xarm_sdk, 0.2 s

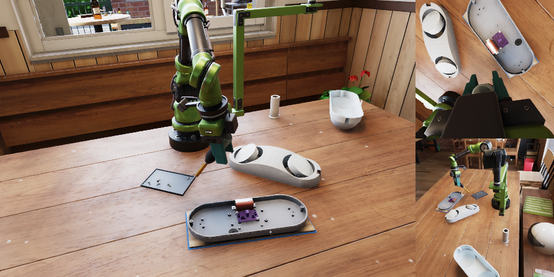R 394 0 175, -10 21 -97, 76 -62 -21, 35. Camera 967 -203 556, -84 24 -49, 30 95 -5
arm.set_servo_cartesian([394.2, 0.0, 174.8, -167.7, -5.4, 49.5])
arm.set_gripper_position(315)

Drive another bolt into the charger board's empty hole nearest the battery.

arm.set_servo_cartesian([416.8, 17.2, 194.5, -170.1, -14.9, 47.9])
arm.set_gripper_position(0)
